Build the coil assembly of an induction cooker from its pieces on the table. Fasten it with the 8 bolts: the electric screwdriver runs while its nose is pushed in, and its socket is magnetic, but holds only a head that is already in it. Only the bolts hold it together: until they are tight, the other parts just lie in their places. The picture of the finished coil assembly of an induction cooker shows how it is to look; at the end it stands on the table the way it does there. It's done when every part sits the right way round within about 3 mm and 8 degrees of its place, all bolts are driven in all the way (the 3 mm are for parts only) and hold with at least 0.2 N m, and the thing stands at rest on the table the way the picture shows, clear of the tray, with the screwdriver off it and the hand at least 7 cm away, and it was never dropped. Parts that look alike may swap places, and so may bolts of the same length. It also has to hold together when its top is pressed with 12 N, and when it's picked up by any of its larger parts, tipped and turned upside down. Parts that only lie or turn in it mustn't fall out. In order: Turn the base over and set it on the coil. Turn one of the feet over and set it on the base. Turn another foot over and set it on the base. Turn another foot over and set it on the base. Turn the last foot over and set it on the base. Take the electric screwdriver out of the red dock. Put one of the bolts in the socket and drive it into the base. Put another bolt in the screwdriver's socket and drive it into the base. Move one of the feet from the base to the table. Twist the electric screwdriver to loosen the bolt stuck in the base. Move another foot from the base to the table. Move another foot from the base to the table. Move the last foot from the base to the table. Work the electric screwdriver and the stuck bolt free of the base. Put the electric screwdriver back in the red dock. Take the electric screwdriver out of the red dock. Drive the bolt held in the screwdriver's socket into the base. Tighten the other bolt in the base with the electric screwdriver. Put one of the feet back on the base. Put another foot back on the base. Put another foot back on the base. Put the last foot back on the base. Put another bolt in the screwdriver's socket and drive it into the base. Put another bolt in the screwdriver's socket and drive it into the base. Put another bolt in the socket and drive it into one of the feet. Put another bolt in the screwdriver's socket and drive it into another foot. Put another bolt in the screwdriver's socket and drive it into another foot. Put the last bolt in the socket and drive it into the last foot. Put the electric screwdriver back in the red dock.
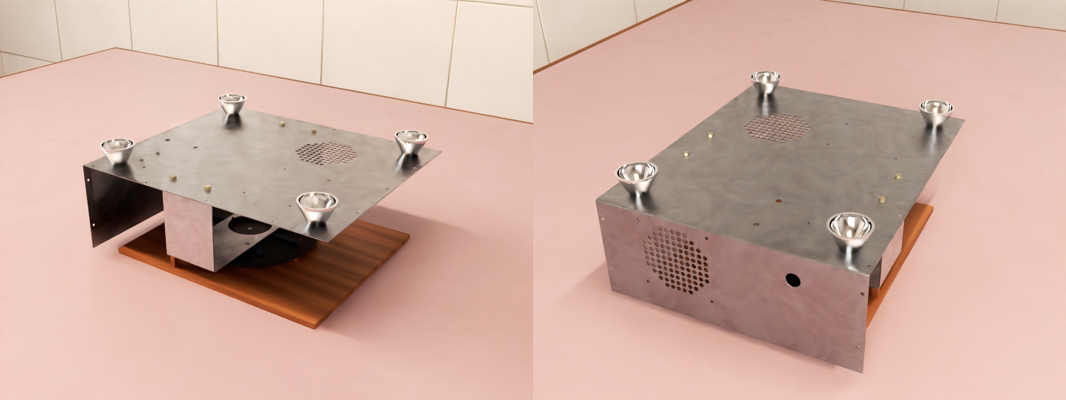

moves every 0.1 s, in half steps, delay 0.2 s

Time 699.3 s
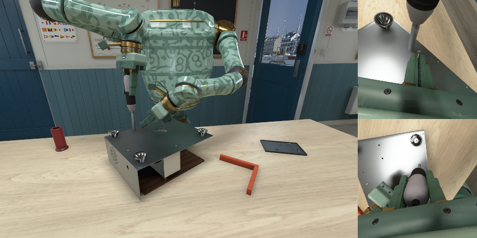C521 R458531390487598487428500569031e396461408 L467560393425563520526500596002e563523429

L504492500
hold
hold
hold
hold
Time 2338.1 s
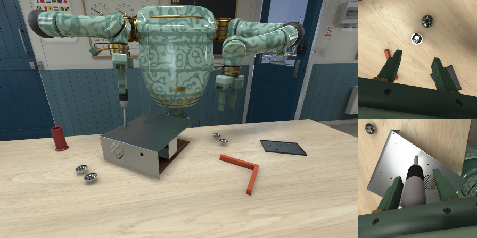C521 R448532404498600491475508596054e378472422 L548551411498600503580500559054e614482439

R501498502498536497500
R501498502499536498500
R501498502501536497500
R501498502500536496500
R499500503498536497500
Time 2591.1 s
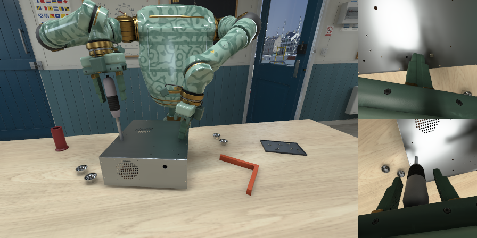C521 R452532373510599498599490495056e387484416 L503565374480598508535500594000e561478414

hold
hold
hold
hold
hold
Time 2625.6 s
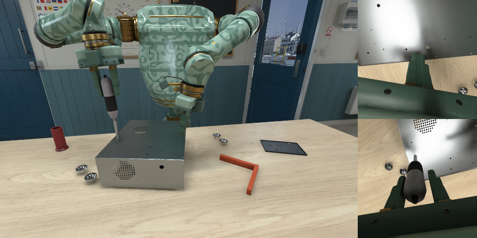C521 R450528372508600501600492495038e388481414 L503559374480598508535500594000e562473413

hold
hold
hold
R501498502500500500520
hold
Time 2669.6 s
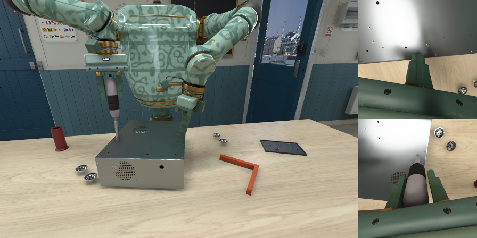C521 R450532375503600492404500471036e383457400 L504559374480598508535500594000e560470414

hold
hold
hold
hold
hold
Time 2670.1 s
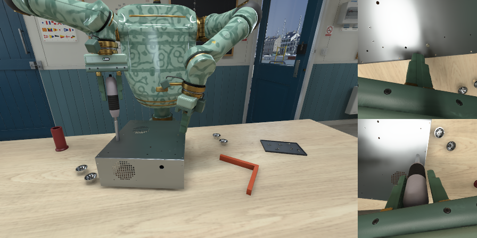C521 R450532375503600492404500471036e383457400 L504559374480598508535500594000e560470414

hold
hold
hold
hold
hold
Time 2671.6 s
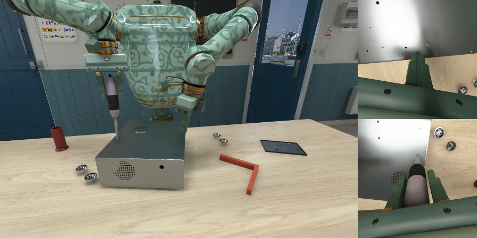C521 R450532375503600492404500471051e383457400 L504559374480598508535500594000e560470414

R501498502501534497500
R501500502501536497500
R498500501501536497500
R500498500501536497500
R501498502501536497500
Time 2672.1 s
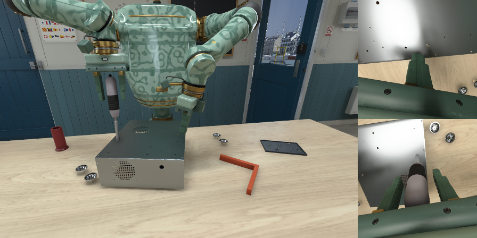C521 R450532375502600492400502505054e383459400 L504559374480598508535500594000e560470414

R501498502499536498500
R501498502499536498500
R501498502501534497500
R500500500500534496500
R500500500500536496500
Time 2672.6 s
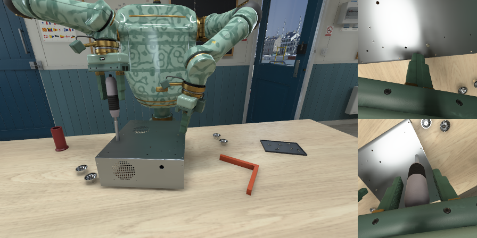C521 R451532375501600492406504535054e383460400 L504559374480598508535500594000e560470414

R499498503501536497500
R499498503501536497500
R501500502499534498500
R501500502499534498500
R501500502501536497500
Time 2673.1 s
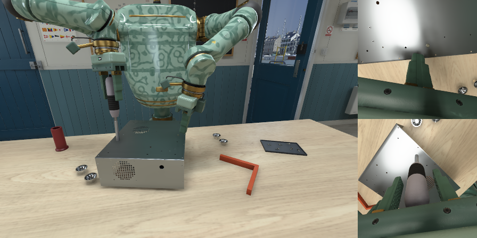C521 R451532375501600491426506567054e382462400 L504559374480598508535500594000e560470414

R499498503501536497500
R500498500498536497500e496514500
R500500500498536497500
R501500502501534497500
R501498502501536497500
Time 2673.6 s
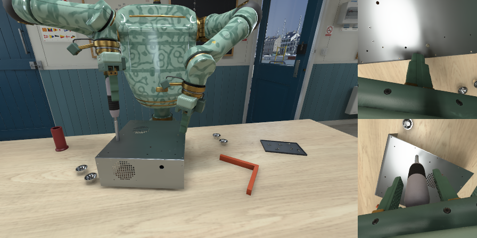C521 R451532375501600491454508589054e382465400 L504559374480598508535500594000e560470414

R500498500500536496500
R498498501500536496500
R498500501501536497500
R500500500501534497500
R501500502500534496500
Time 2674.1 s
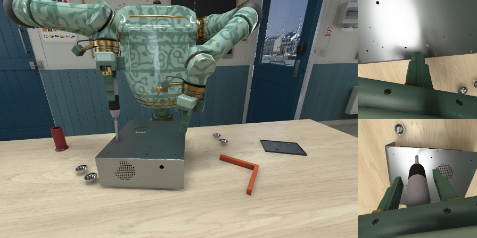C521 R451532375501600491484509598054e381467400 L504559374480598508535500594000e560470414

R500500500500536496500
R500500500501536497500
R501498502501536497500
R501498502501536497500
R500498500500536496500
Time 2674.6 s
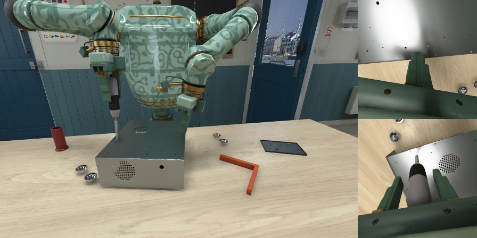C521 R451532375501600492523508597054e381469400 L504559374480598508535500594000e560470414

R500498500498534497500
R498498501501534497500
R501498502501536497500
R501500502500536496500
R501500502500536496500
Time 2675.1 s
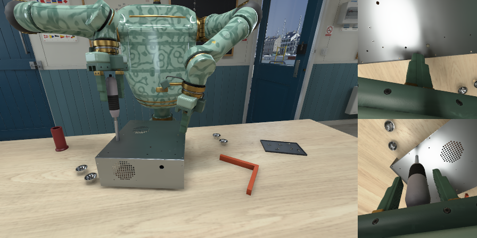C521 R451531375501600491555507584054e381471400 L504559374480598508535500594000e560470414

R501498502501536497500
R501498502501536497500
R500500500501536497500
R500500500501534497500
R501500502498534497500
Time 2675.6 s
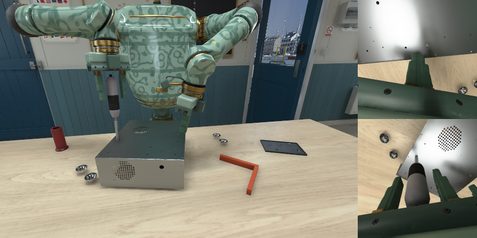C521 R451531375501600491578504562054e381474400 L504559374480598508535500594000e560470414

R501500502498536497500
R498500501501536497500
R498498501501536497500
R500498500500536496500
R501500502500534496500
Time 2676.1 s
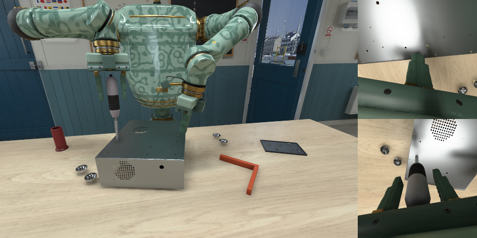C521 R451531375501600491595502532054e381476400 L504559374480598508535500594000e560470414

R501500502501534497500
R500500500502524499500
R500498500500510500500
hold
hold
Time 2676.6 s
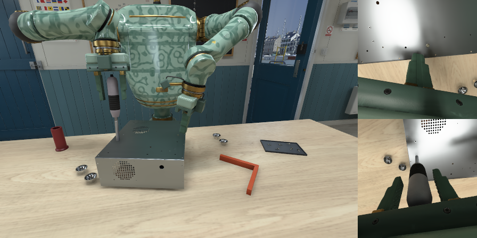C521 R451531374501600491600500508054e381478400 L504559374480598508535500594000e560470414

hold
hold
hold
R501500502500500500482
hold
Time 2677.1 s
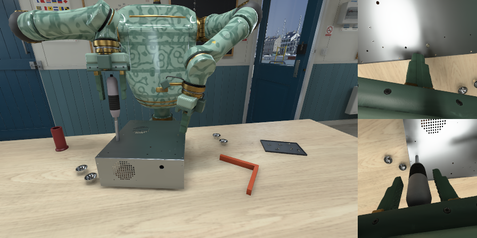C521 R451531374501600491600500508052e381478400 L504559374480598508535500594000e560470414

hold
hold
hold
hold
hold
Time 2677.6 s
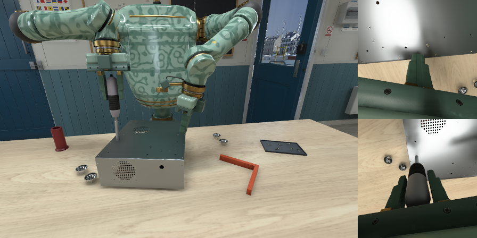C521 R451532375501600491600500508036e381478400 L504559374480598508535500594000e560470414

hold
hold
hold
hold
hold
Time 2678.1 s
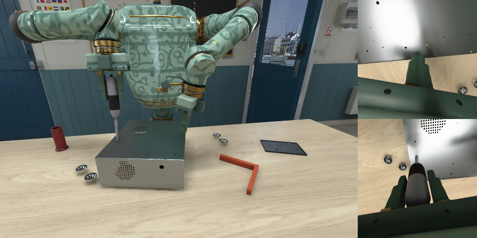C521 R451532375501600491600500508036e381478400 L504559374480598508535500594000e560470414

hold
hold
hold
hold
R498498501500492500500
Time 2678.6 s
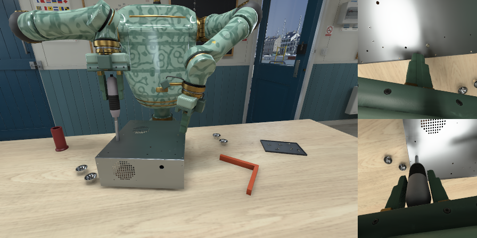C521 R451532375501600491600500508036e381478400 L504559374480598508535500594000e560470414

R497500499500484500500
R497500499500480500500
R497500499500478500500
R497500502500476500500
R497500502500476500500
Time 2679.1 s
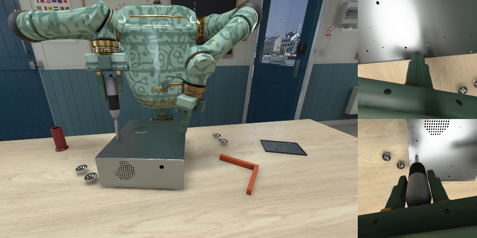C521 R450532374502600491597500525036e380477401 L504559374480598508535500594000e560470414

R497498499500478500500
R497498499500478500500
R498498501500486500500
R499498503500494500500
hold
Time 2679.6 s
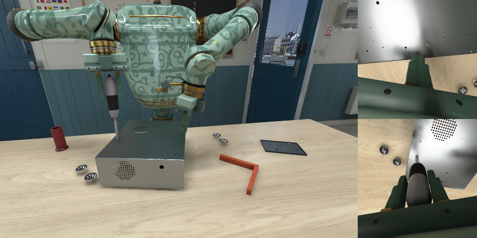C521 R450532374504600492591500541036e379476401 L504559374480598508535500594000e560470414

hold
hold
hold
hold
hold
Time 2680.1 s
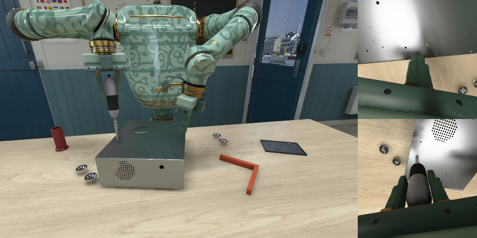C521 R450532374504600492591500542036e379476401 L504559374480598508535500594000e560470414

hold
hold
hold
R500500500500496500500
R499500498500486500500
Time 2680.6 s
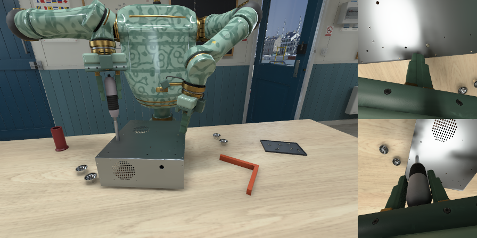C521 R450532374504600492591500542036e379476401 L504559374480598508535500594000e560470414

R496500498500480500500
R497500499500478500500
R497498499500478500500
R497498499500478500500
R498498501500478500500
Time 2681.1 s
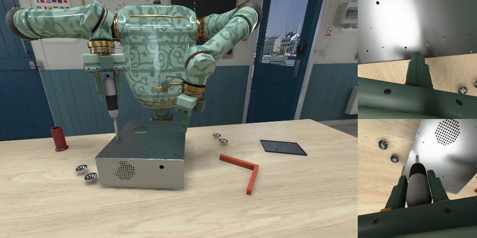C521 R449532374505600493582500557036e378475402 L504559374480598508535500594000e560470414

R499498498500478500500
R499498498500482500500
hold
hold
hold
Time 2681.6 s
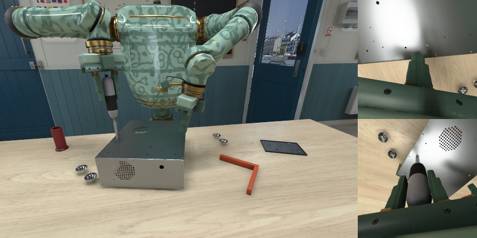C521 R449532373506600494572500570036e378474402 L504559374480598508535500594000e560470414

hold
hold
hold
hold
hold
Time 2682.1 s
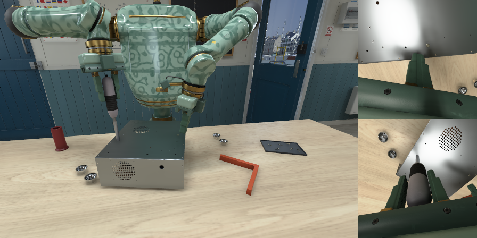C521 R449532373506600494572500570036e378474402 L504559374480598508535500594000e560470414

hold
hold
R500500500498496501500
R500500500498488501500
R500498500500480500500
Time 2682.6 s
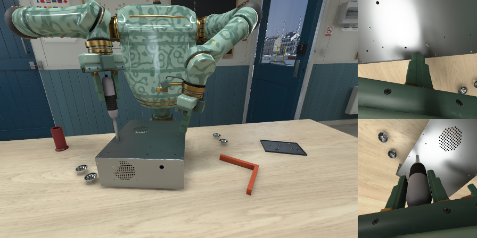C521 R449532373506600493570500572036e378474402 L504559374480598508535500594000e560470414

R497498499500478500500
R497500499500478500500
R499500498500478500500
R499500498500476500500
R498498501500478500500
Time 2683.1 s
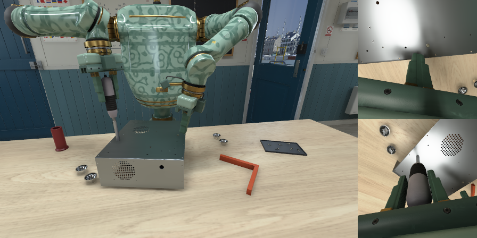C521 R449532373507600495553500585036e377473402 L504559374480598508535500594000e560470414

R498498501500480500500
R498498501500488500500
hold
hold
R500500500
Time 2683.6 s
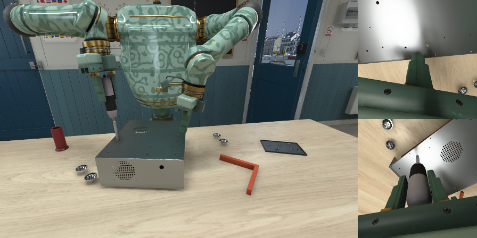C521 R448532373508600496543500590036e377472402 L504559374480598508535500594000e560470414

hold
hold
hold
hold
hold
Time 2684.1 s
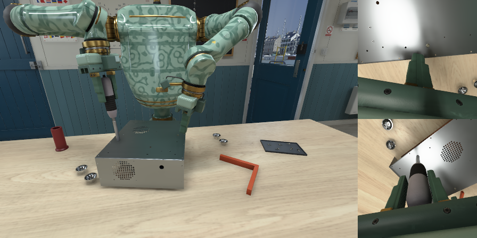C521 R448532373508600496543500590036e377472402 L504559374480598508535500594000e560470414

hold
hold
R500498500500492500500
R500500500500484500500
R500500500500480500500
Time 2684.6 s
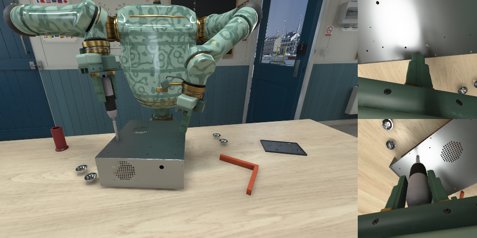C521 R448532372508600496541500591036e377472402 L504559374480598508535500594000e560470414

R499498498500478500500
R499498498500476500500
R500500500500476500500
R500500500500478500500
R500498500500478500500
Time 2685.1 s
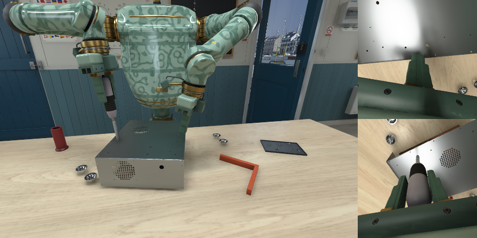C521 R448532372509600498520500598036e377471402 L504559374480598508535500594000e560470414

R500498500500486500500
R500498500500494500500
hold
hold
hold
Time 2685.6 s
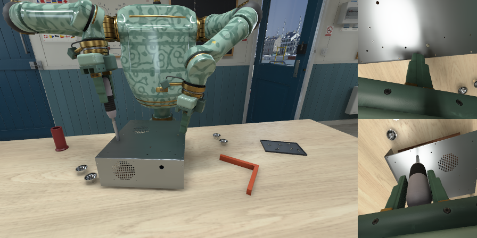C521 R448532372509600499509500600036e377471402 L504559374480598508535500594000e560470414

hold
hold
hold
hold
hold
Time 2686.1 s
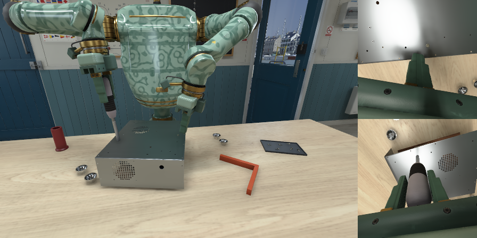C521 R448532372509600499509500600036e377471402 L504559374480598508535500594000e560470414

hold
R500500500500496500500
R500500500500488500500
R500500500500480500500
R499500498500478500500
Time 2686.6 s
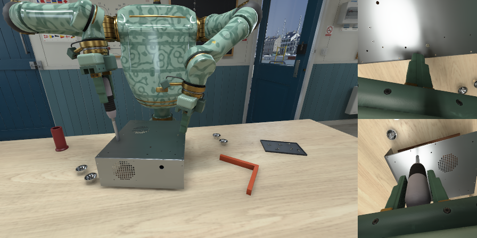C521 R448532372509600500505500600036e378471402 L504559374480598508535500594000e560470414

R499500498500478500500
R500500500500478500500
R500498500500478500500
R501498497500478500500
R501500497500482500500
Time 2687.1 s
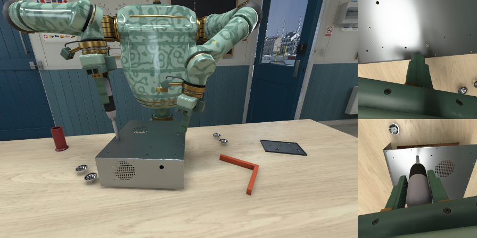C521 R448532371509600502484500599036e378470401 L504559374480598508535500594000e560470414

R502500499500490500500
hold
hold
hold
hold
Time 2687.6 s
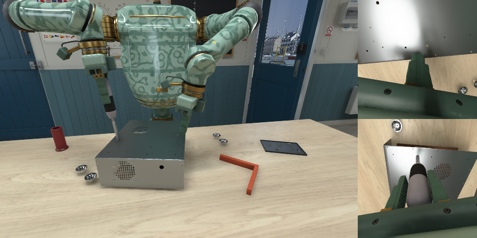C521 R448532371509600502475500597036e379469401 L504559374480598508535500594000e560470414

hold
hold
hold
hold
hold
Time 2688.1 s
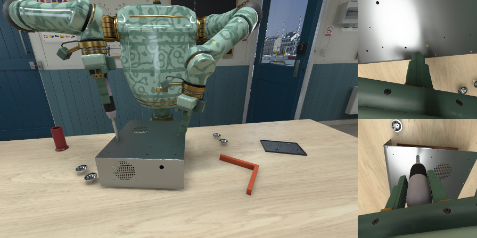C521 R448532371509600502475500597036e379469401 L504559374480598508535500594000e560470414

R499498503500498500500
R500498500498488501500
R500498500498480501500
R502498499500478500500
R502498499500478500500
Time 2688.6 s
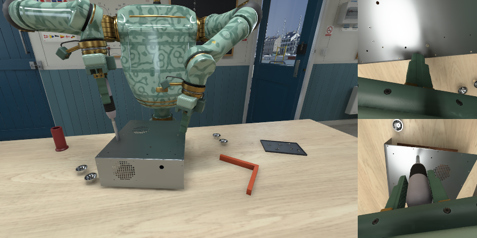C521 R448532370508600502467501594036e379469401 L504559374480598508535500594000e560470414

R502498499500478500500
R500498500500478500500
R500498500500478500500
R502498499500480500500
R502500499500488500500
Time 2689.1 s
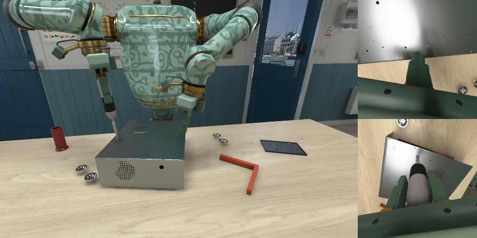C521 R449532370508600504448500585036e380468400 L504559374480598508535500594000e560470414

hold
hold
hold
hold
hold
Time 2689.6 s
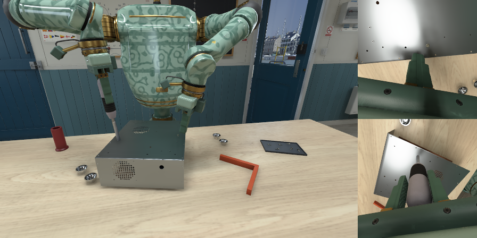C521 R449532370508600505443500582036e381467400 L504559374480598508535500594000e560470414

hold
hold
hold
hold
hold
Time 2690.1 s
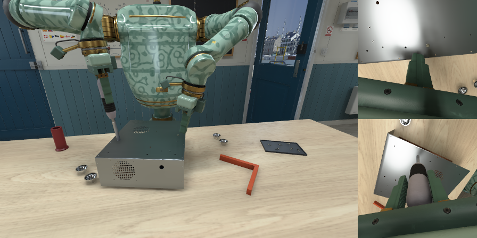C521 R449532370508600505443500583036e381467400 L504559374480598508535500594000e560470414

hold
hold
hold
hold
hold
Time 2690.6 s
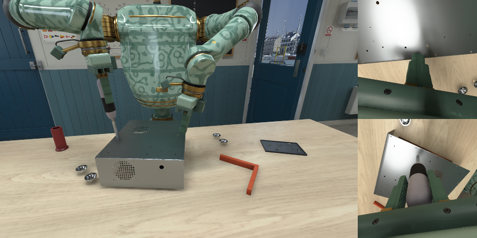C521 R449532370508600505444500583036e381467400 L504559374480598508535500594000e560470414

hold
hold
hold
hold
hold
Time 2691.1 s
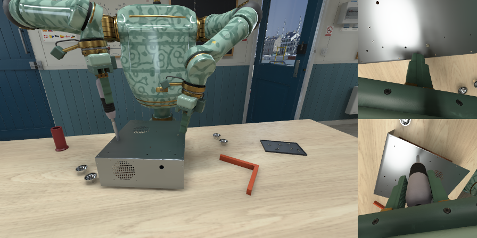C521 R449532370508600505443500583036e381467400 L504559374480598508535500594000e560470414

hold
hold
hold
hold
hold
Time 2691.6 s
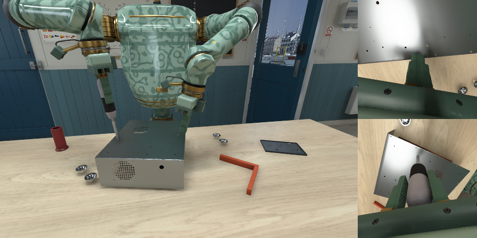C521 R449532370508600505443500583036e381467400 L504559374480598508535500594000e560470414

hold
hold
hold
hold
hold
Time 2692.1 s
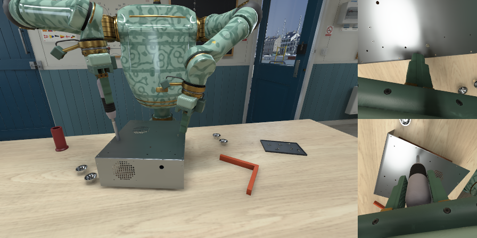C521 R449532370508600505443500583036e381467400 L504559374480598508535500594000e560470414

hold
hold
hold
hold
hold
